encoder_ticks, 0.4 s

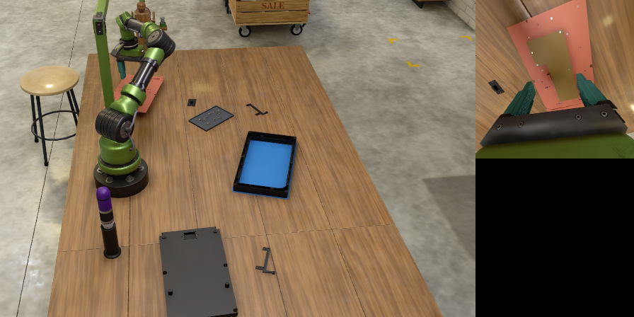R joints -52 60 67 75 -87 99 20, 44 506 858, 6 -4 -100, -92 39 -7, 82. Camera 143 -1389 1902, 13 78 -61, 99 -14 3
1459,2734,2812,2899,1060,3177,2271,82

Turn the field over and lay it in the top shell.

1460,2773,2813,2894,1065,3127,2221,82
